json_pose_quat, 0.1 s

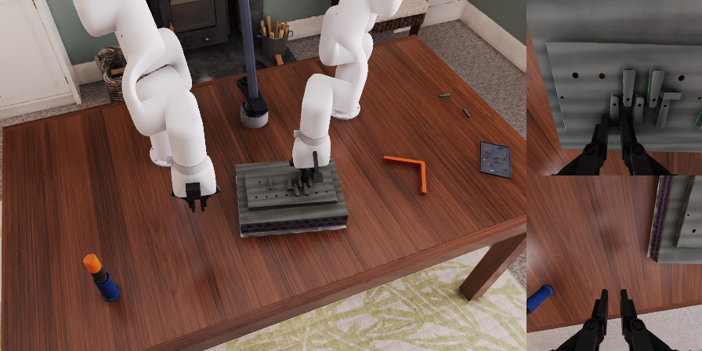R 443 -310 962, 0 -1 -100, 24 97 -1, 16. L 378 36 870, -1 1 -100, -23 -97 0, 16. Camera 1114 -387 1861, -60 23 -77, 35 94 1
{"right": {"position": [0.443, -0.310, 0.962], "rotation": [0.003, 0.118, 0.993, -0.005], "gripper": 0.016}, "left": {"position": [0.378, 0.036, 0.870], "rotation": [0.003, -0.993, 0.116, 0.007], "gripper": 0.016}}

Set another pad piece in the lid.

{"left": {"position": [0.378, 0.036, 0.871], "gripper": 0.026}}
